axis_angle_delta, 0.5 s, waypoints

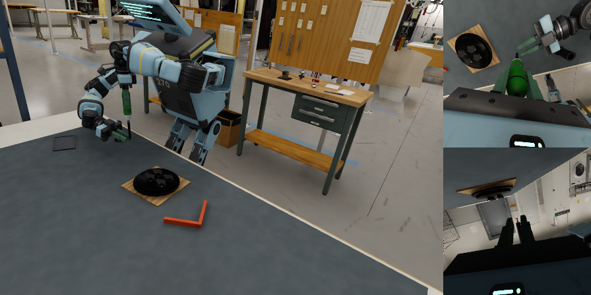R 443 63 874, -24 95 -21, -97 -24 0, 16. L 442 83 1053, -1 1 -100, -51 -86 0, 33. Base. Camera 1126 1044 1466, -74 -49 -47, -59 80 10

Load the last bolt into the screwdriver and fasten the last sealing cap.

right position: 0.7 -10.6 3.9; rotation: -0.39 -0.87 0.29 27.9
left position: 1.2 7.1 0.4; rotation: -0.61 0.79 0.05 1.2; gripper: 0.0
base: 0.0 0.0 0.0
